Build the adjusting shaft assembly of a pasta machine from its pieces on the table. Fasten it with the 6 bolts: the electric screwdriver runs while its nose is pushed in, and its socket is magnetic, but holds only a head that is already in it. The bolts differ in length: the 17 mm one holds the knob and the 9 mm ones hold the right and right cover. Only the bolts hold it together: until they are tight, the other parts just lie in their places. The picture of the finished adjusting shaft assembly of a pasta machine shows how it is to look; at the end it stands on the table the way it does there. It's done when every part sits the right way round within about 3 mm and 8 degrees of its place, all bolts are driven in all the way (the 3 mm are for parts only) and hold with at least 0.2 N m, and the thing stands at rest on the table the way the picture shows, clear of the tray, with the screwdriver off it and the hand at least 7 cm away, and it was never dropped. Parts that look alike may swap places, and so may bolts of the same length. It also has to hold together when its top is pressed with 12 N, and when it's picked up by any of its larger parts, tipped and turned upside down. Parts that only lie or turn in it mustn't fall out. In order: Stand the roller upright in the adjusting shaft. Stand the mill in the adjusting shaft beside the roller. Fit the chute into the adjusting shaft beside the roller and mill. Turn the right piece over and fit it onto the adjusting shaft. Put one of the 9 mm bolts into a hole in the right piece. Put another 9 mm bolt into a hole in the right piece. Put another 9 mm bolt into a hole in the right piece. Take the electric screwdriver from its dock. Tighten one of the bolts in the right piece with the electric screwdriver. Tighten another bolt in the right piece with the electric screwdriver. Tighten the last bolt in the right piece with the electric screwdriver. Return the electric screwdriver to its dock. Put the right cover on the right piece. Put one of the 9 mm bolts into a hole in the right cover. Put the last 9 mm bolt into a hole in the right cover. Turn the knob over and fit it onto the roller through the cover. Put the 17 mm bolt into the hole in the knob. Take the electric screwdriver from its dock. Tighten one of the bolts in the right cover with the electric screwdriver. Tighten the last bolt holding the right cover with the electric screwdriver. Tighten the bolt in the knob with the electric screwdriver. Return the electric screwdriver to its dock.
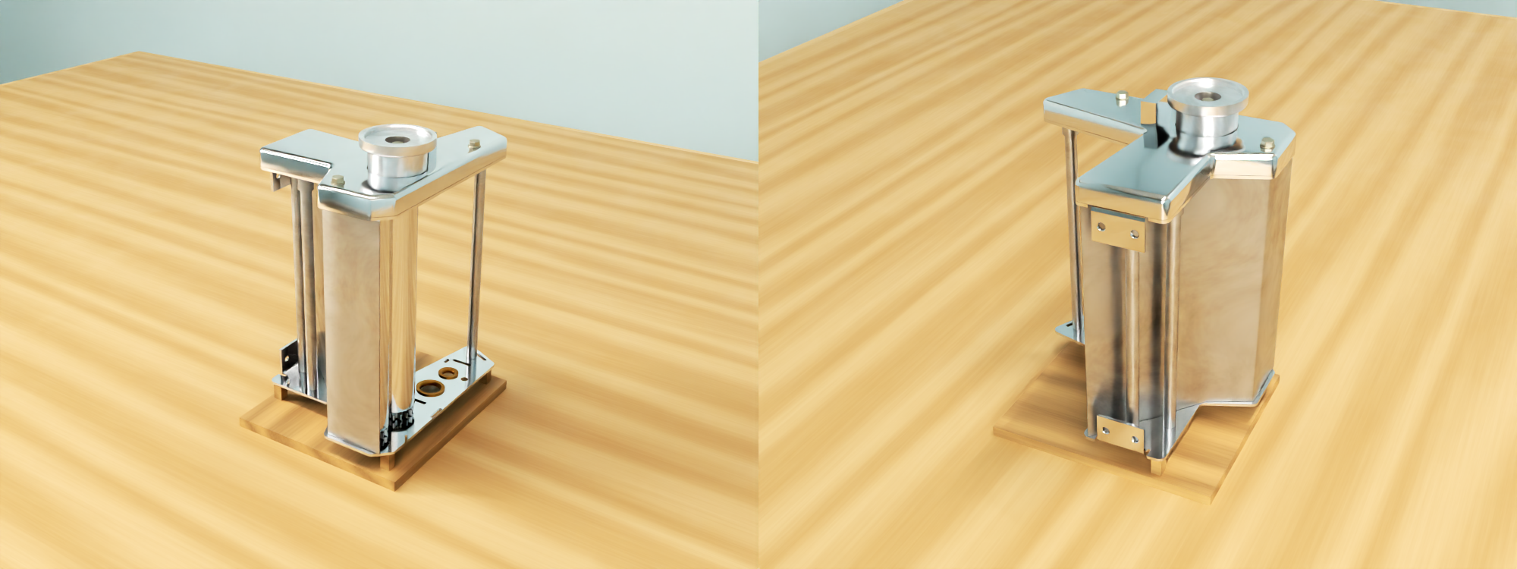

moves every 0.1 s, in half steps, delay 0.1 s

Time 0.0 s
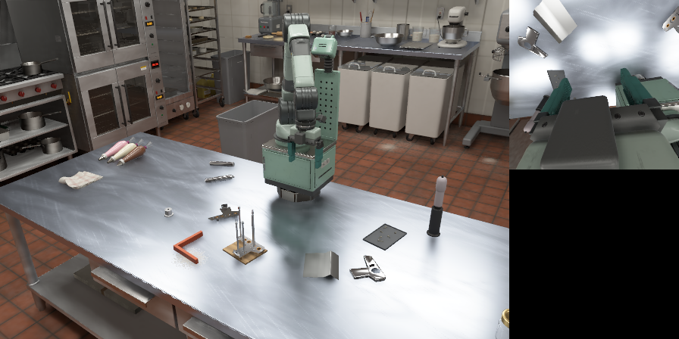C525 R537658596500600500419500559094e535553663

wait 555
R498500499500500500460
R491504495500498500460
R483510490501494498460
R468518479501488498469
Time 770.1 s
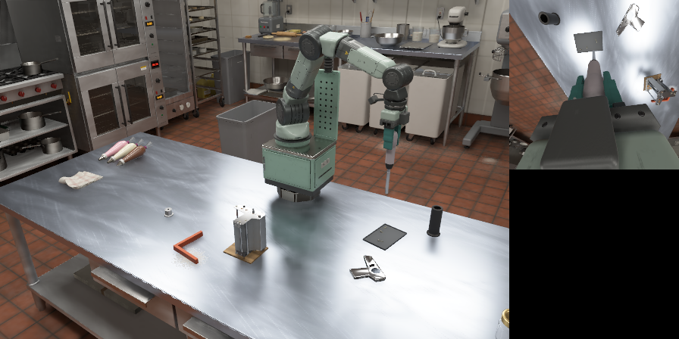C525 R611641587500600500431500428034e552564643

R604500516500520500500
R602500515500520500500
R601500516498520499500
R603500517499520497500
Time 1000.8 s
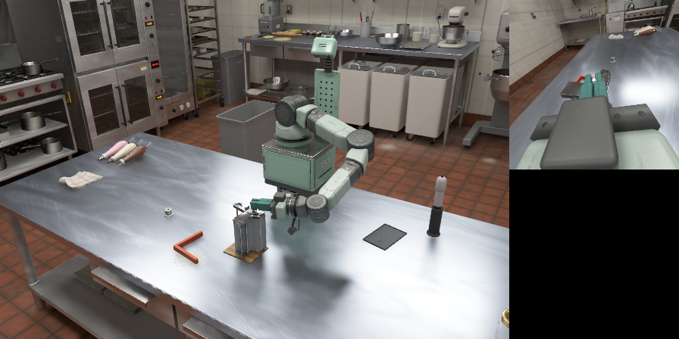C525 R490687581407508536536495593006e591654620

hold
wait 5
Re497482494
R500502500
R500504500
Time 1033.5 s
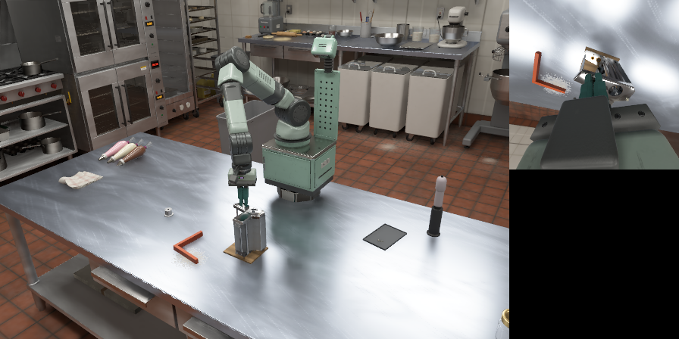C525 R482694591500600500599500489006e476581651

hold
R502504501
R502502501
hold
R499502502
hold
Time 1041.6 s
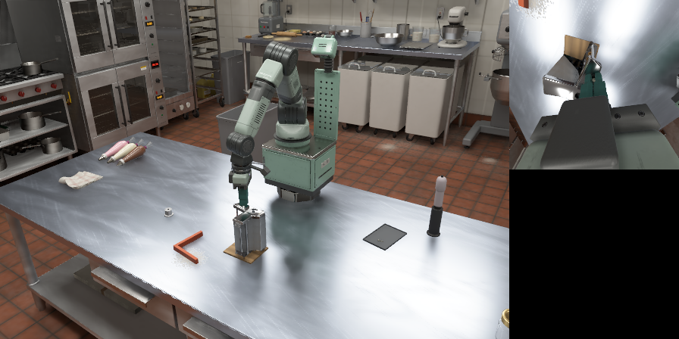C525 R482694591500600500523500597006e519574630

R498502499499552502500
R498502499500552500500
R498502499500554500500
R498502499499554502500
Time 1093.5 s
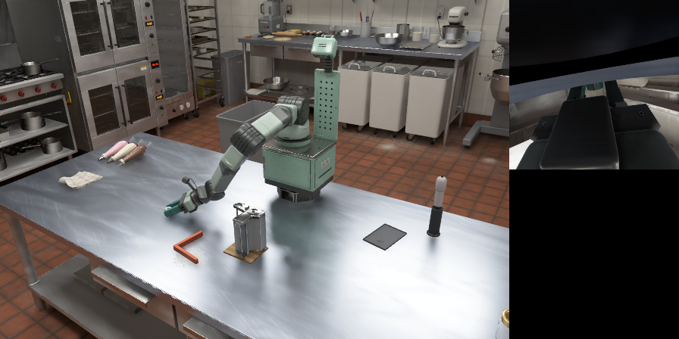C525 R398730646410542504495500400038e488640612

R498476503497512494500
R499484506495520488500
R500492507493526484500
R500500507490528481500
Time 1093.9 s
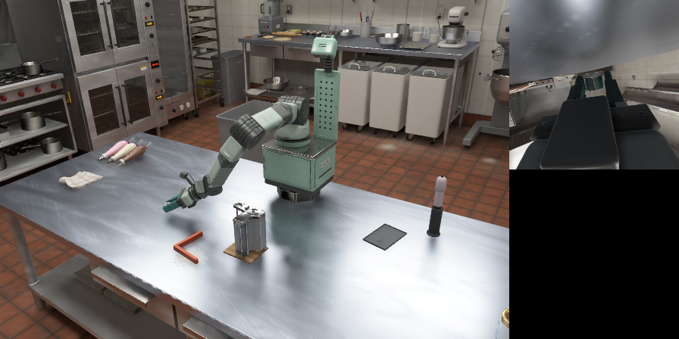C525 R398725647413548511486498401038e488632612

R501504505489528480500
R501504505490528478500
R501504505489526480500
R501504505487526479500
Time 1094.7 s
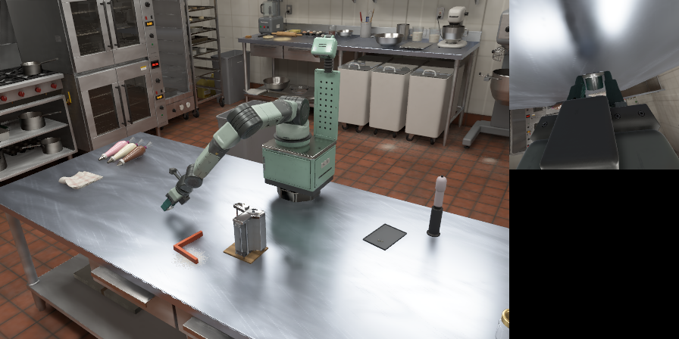C525 R398727650442575530446493416038e486623615

R502502504482524478500
R503502502482522478500
R503504502480522479500
R502502501478522478500
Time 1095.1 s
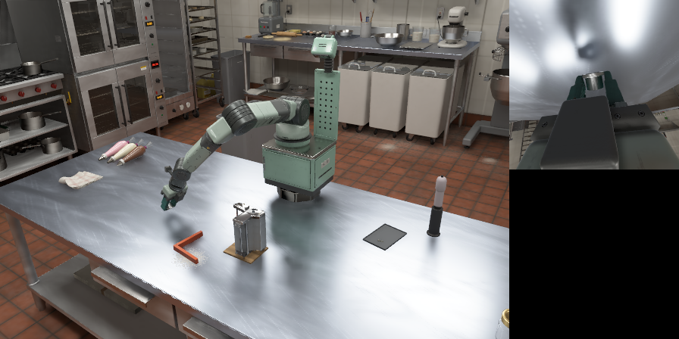C525 R399727650461587529431493428038e481621619

R503502499478520478500
R503502499478518478500
R501502498475518479500
R501500498474518481500
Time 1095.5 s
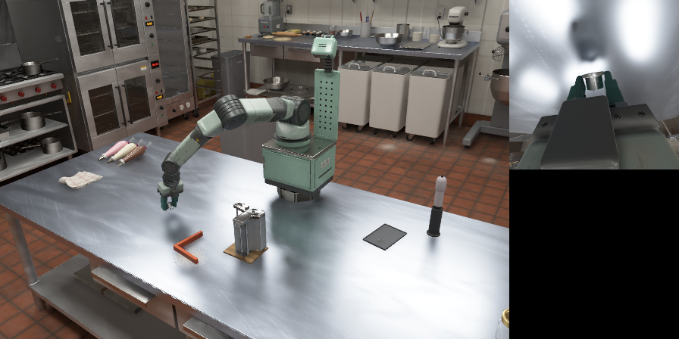C525 R400728650480596518420495441038e472618627

R502500497474516481500
R502500497472516480500
R500500496470514480500e457492563
R500500496469514482500
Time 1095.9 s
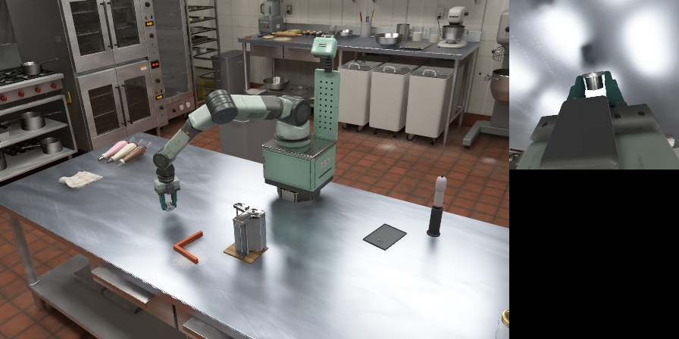C525 R400728650496600501412497453038e463617638

R499498497470512483500
R500498496470510483500
R500496496468510484500
R499496495467510486500
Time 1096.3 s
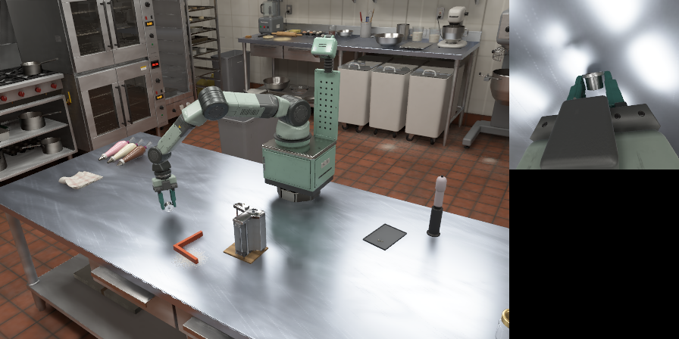C525 R400728649509597478408500461038e455617651

R498496496467510486500
R498498496468508488500
R498502496471506490500
R499508497476504493500
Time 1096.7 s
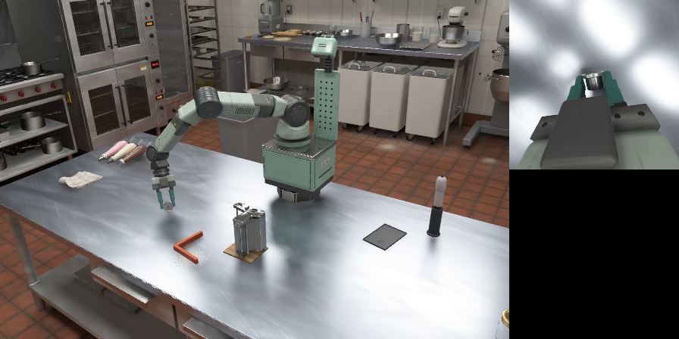C525 R400727648516588454405501468038e449620663

R500516500484502496500
R500518500490502497500
R500516500
R500510500
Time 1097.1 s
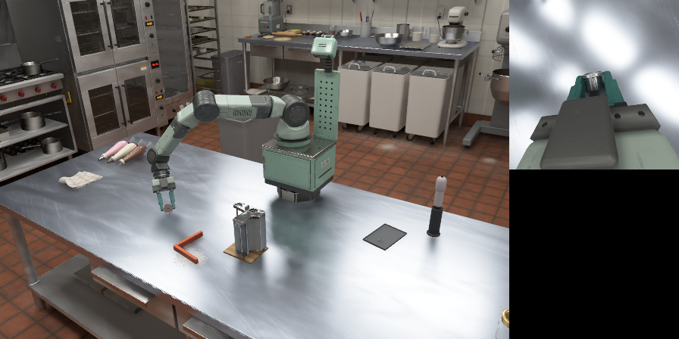C525 R400730647518580443405501470038e446626670

R498504499
hold
hold
hold
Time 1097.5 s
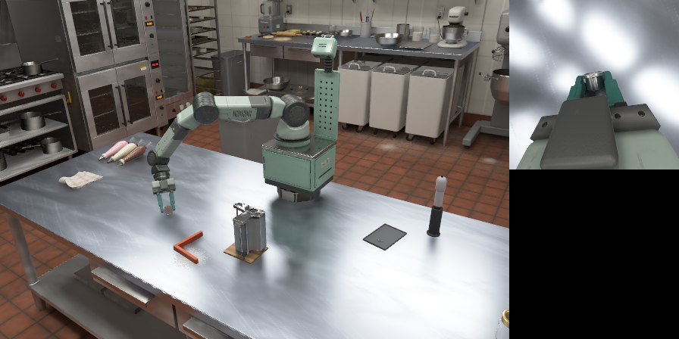C525 R399731647518580443405501470038e446627670

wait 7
R502502501502500501500
R501504503505500503500
R499506502508500502500
R500506500506500501500
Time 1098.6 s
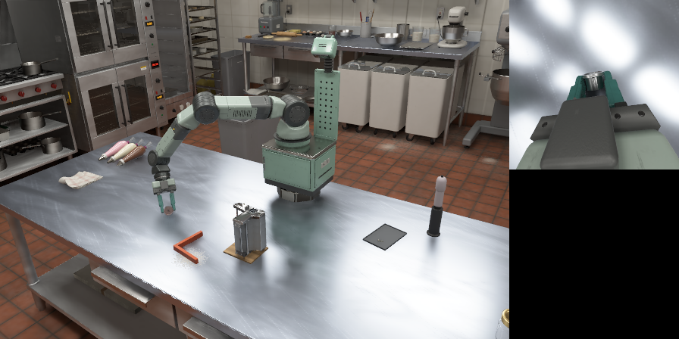C525 R400732647517582445405500470038e446627669

R500508500
R499508502
R500500500
hold
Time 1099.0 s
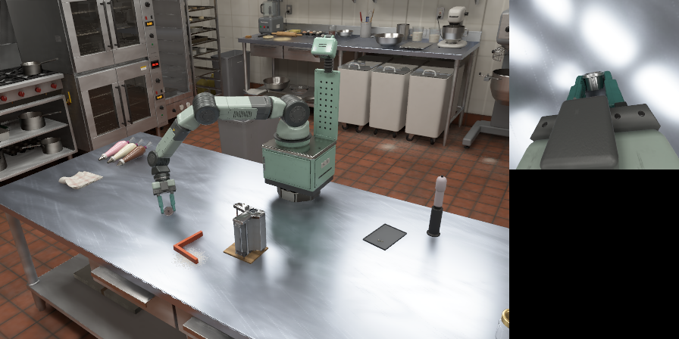C525 R400733647518582446405501470038e446627668

hold
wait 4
R499500502500500500514
R499500502500500500512
hold
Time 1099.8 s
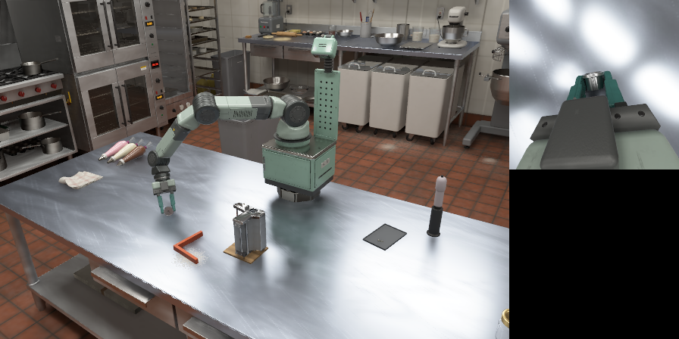C525 R400733647517583446405500470042e446627668

hold
R500500500502500501500
R500498500506500501500
R500498500512500502500
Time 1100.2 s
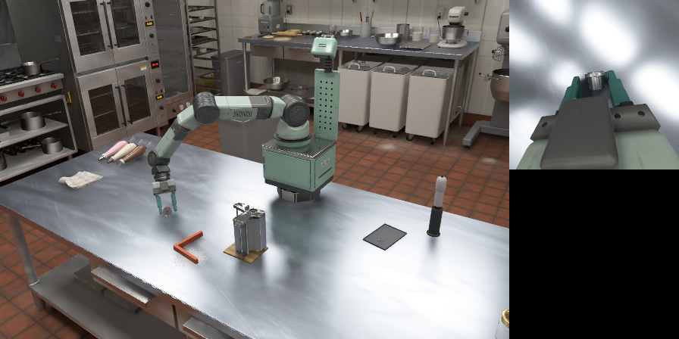C525 R400733647517583447405500470050e446627668

R501498498519500506500
R499496497527500509500
R498496499533500510500
R501496498535498511500
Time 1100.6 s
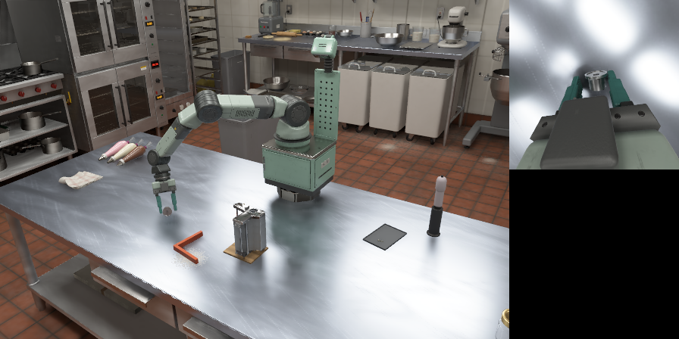C525 R399732647512592462405501470050e449623660

R501498498537498512500
R500498500537500512500
R499498497537500512500
R501498498537500512500
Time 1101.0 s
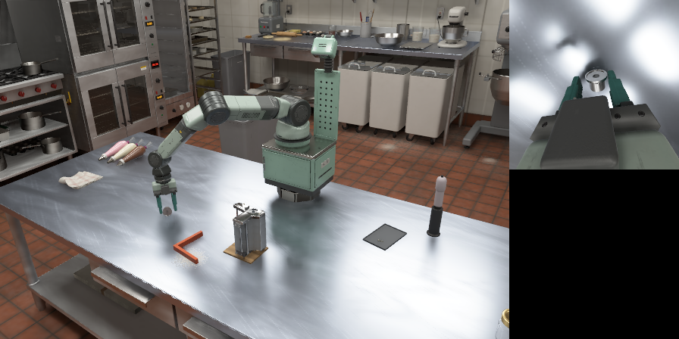C525 R399731647504599488405500470050e457620645

R501500498537500512500
R500500500536500509500
R500498500536500509500
R501498498537500512500
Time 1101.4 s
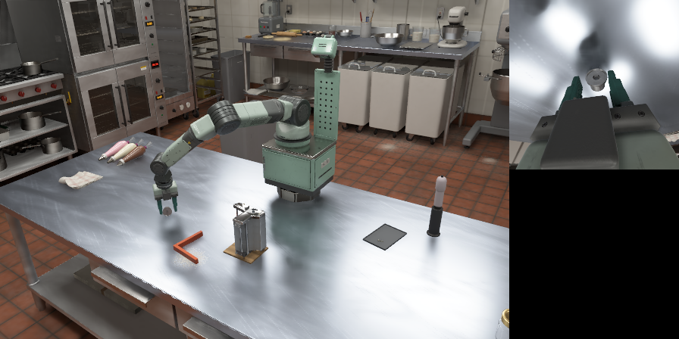C525 R399731647496599516405501470050e467625631

R501500498536500514500
R501500498537500512500
R500500500535500511500
R501502498537500512500
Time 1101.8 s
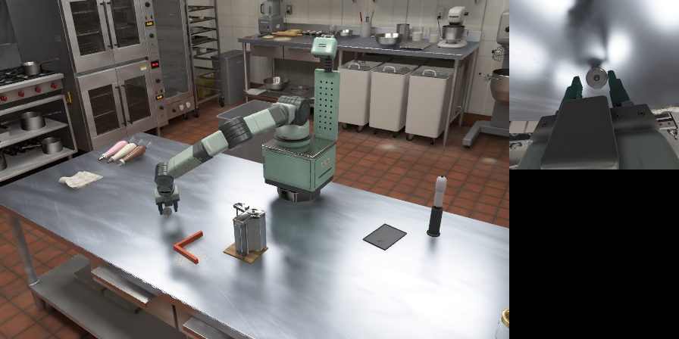C525 R400731647487590542405500470050e477636619

R500500500537500512500
R501500498538500510500e533580487
R500502500537500512500
R500502500535500511500
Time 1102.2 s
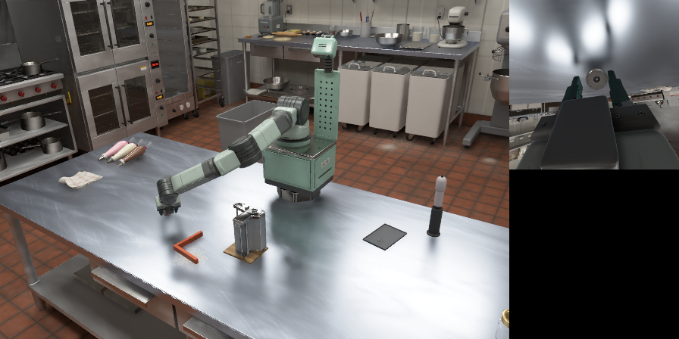C525 R400731647480574565405500470050e485652614

R500502500535500511500
R501502503535500511500
R501502503532500509500
R500500500524500507500
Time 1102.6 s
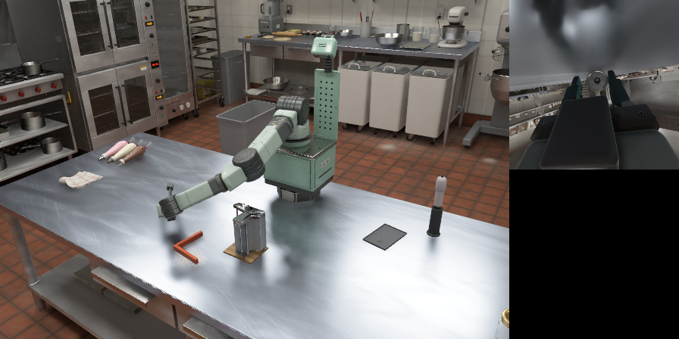C525 R400731647474552581405500470050e488667616

R500500500516500504500
R500500500510500503500
hold
hold
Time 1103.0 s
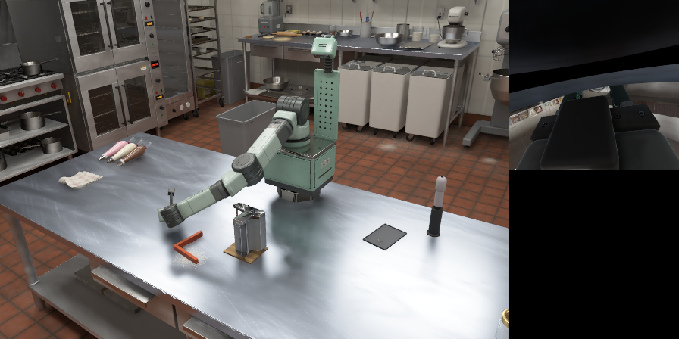C525 R400731647473542587405500470050e487673620

hold
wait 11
R498500499500502500500
R496500500500504500500
R495500501500506500500
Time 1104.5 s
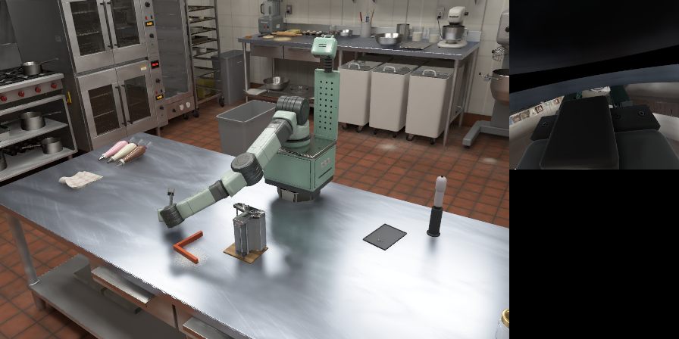C525 R400731646474542587404500471050e486673620

R496500500
R496500500500504500500
hold
hold
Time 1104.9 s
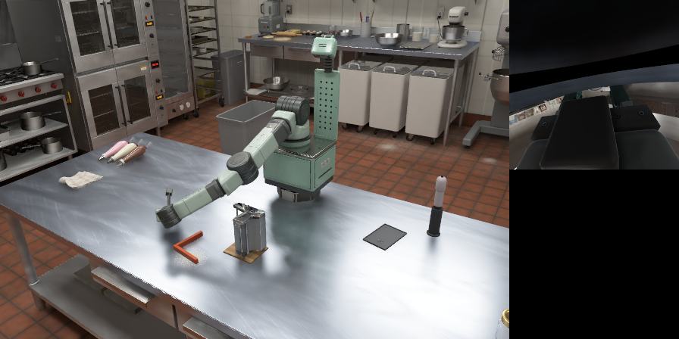C525 R399731647477542588403500474050e482673624

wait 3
R500500500500500500460
R500500500500500500460
R500500500500500500460
R500500500500500500460
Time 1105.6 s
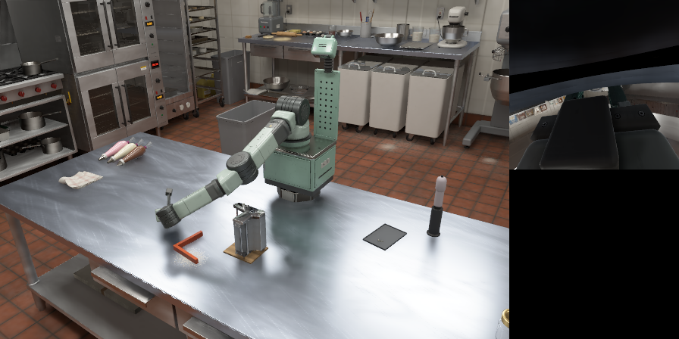C525 R399731647477542588403500474039e481673624

R500500500500500500490
R500500500500500500490
R500500500500500500490
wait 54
R500496500
R500486500
R502470497498500499500
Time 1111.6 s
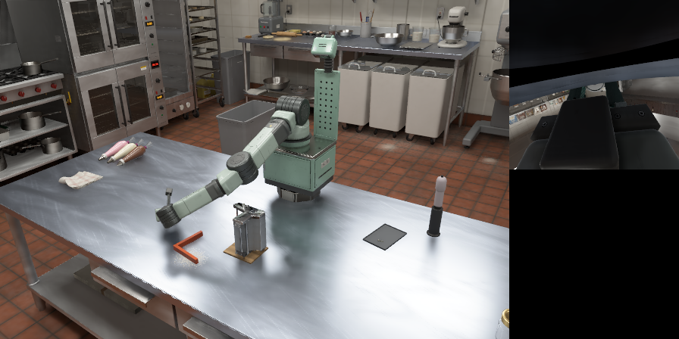C525 R399730647477542588403500474038e481673624

R506454494495498497500
R514444487490496494500
R526440478483494490500
R540442470478492485500e564434444
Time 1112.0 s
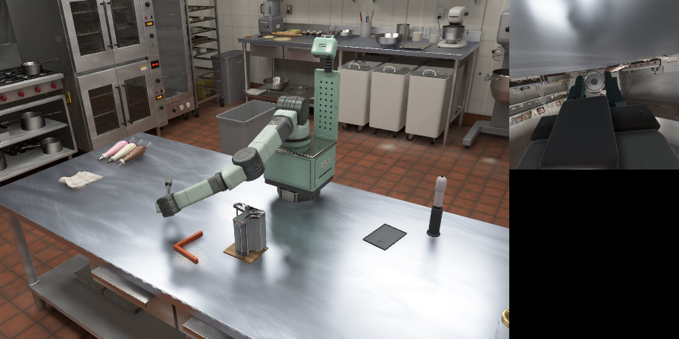C525 R401720645476548584404502472038e487666617

R551446463475490483500
R561450454472488484500
R565454452474490485500
R571452448475490483500
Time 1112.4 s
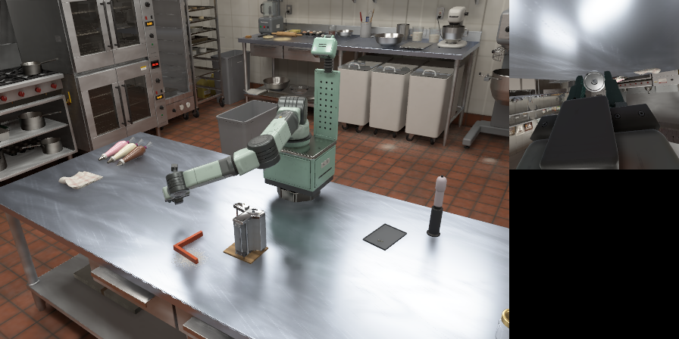C525 R412709636477566571407506463038e502649606

R574454448475492483500
R575456446476492486500
R576458444477492487500
R575460446480492486500
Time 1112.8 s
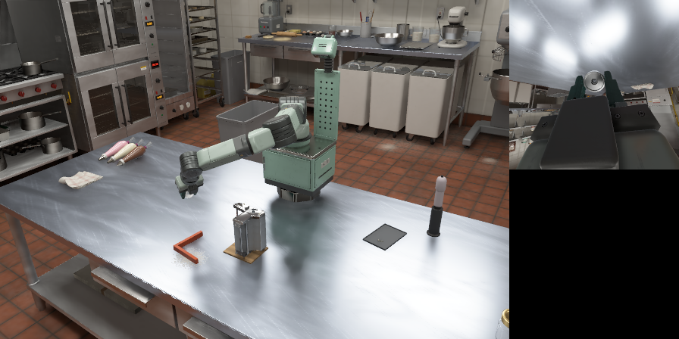C525 R429699625480581555411509455038e516630602

R577458445478492485500
R576460447478492485500
R577464445478492485500
R578464443477492487500
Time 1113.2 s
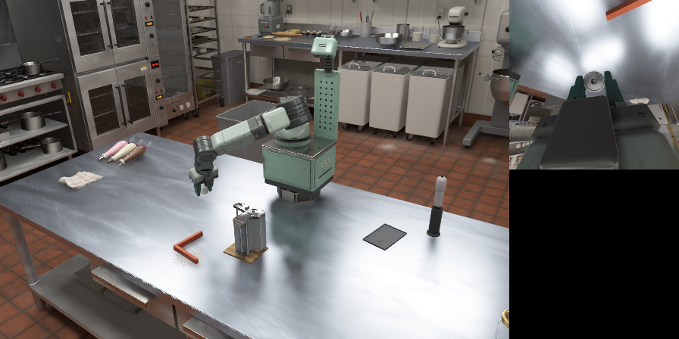C525 R446690613486591540415510448038e528614603

R578464443477492487500
R582466441477490484500
R583468439477490484500
R580472440475490483500
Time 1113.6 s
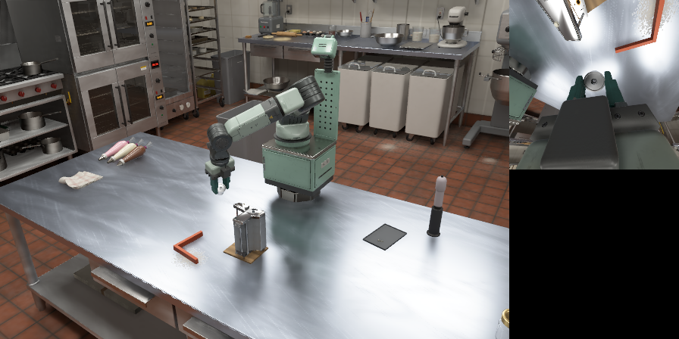C525 R464683600494597523420509440038e539600609

R579474442473490482500
R576478447470490483500e514442540
R571486448470488483500
R560496456472490484500
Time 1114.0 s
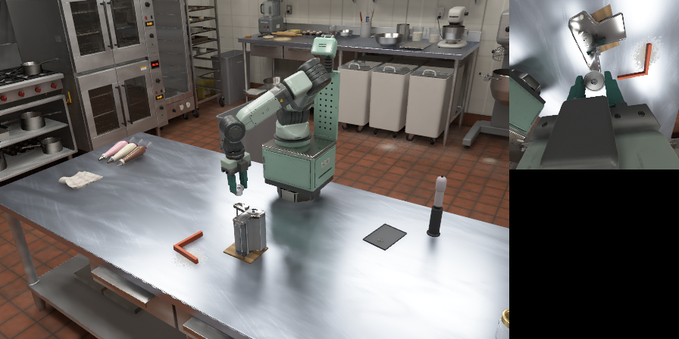C525 R481678588505600502426505433038e545588616

R545508466476492486500
R534516473480492486500
R521522484487494490500
R512524491491496495500
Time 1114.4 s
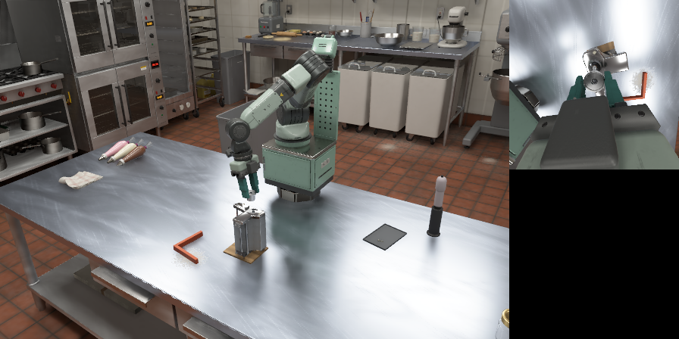C525 R490680581516598487431501427038e544582621

R505520496
R500514500
hold
hold
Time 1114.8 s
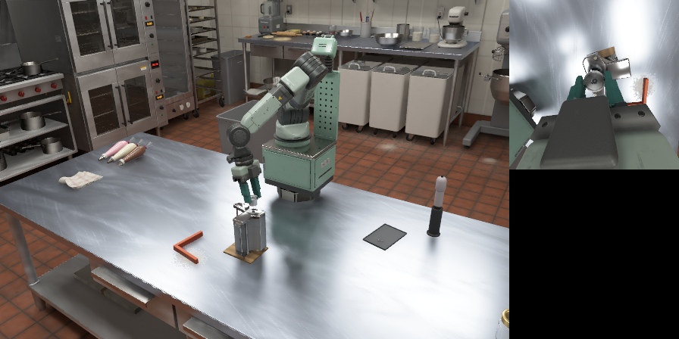C525 R491684580517597484432500427038e542583620

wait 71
R500502500
R500506500
R500512500
R499514502
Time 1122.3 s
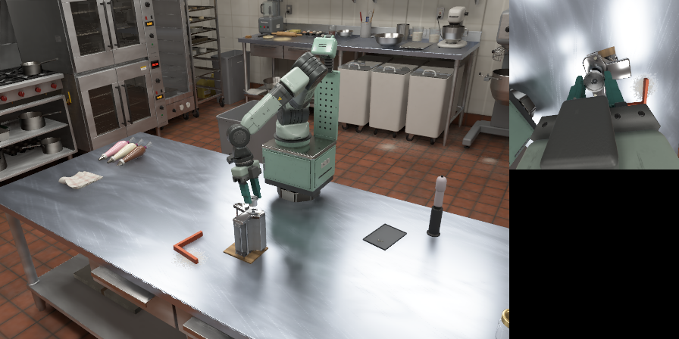C525 R491684580517597484432500427038e542583619

R499510502
R500508500
hold
hold
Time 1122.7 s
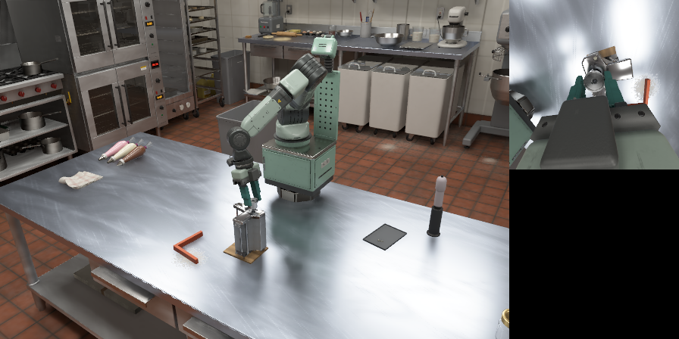C525 R491687580517597484432500427038e542584619

R500500500
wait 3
R500502500
R500504500
R500506500
R500506500
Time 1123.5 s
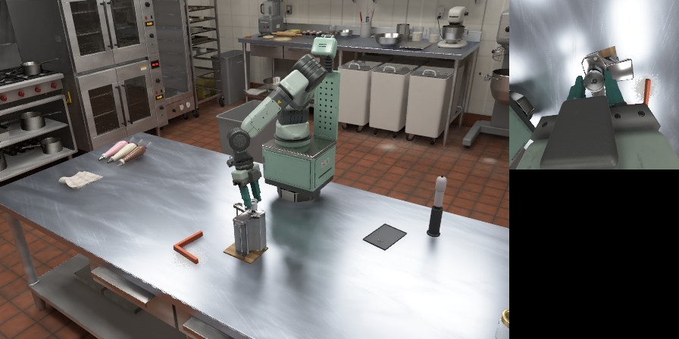C525 R491688580517597484432500427038e542585618

R500506500
R500506500
R500506500
R500504500
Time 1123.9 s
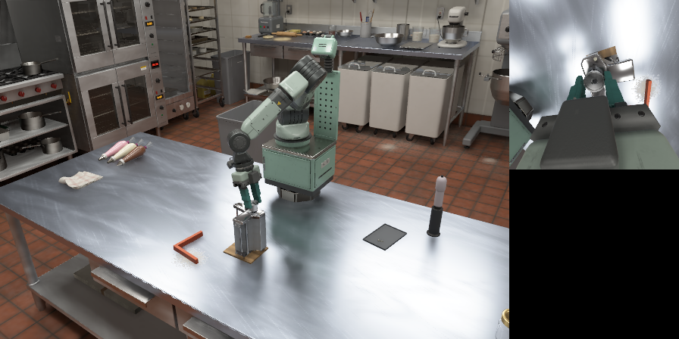C525 R491689580517597484432500427038e541585618

R498504499
hold
R500502500
hold
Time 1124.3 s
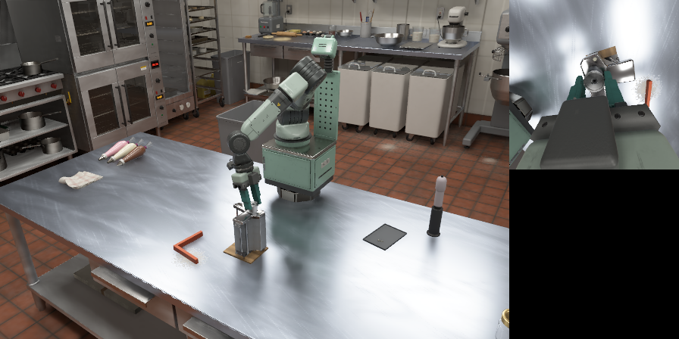C525 R491690580517597485432500427038e541586617

R500502500
R500502500
R500502500
R500502500
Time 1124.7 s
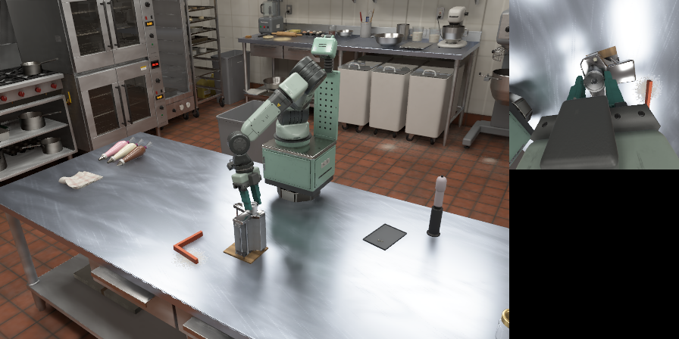C525 R491691580517597484432500427038e541586617

hold
R500502500
hold
hold
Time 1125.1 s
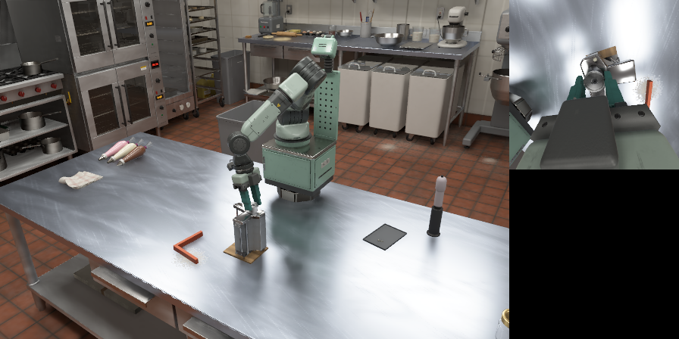C525 R491691580517597484432500427038e541586617

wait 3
R500502500
R500504500
R500504500
R500504500
